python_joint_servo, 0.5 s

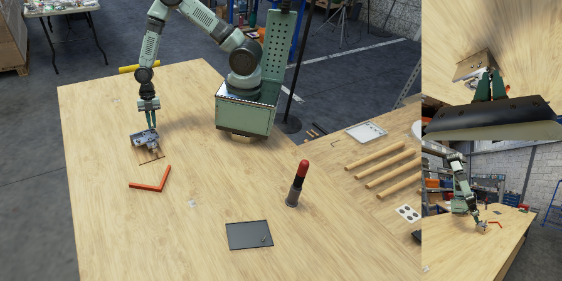R joints 92 50 28 117 -6 21 -96, 214 -382 98, 28 17 -94, -50 86 1, 11. Camera 1030 166 841, -71 -24 -66, -32 95 1
arm.servo_j([1.598, 0.876, 0.490, 2.043, -0.102, 0.372, -1.684])
arm.gripper.move(0.011)

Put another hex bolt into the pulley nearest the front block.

arm.servo_j([1.593, 0.892, 0.483, 2.039, -0.107, 0.360, -1.685])
arm.gripper.move(0.000)
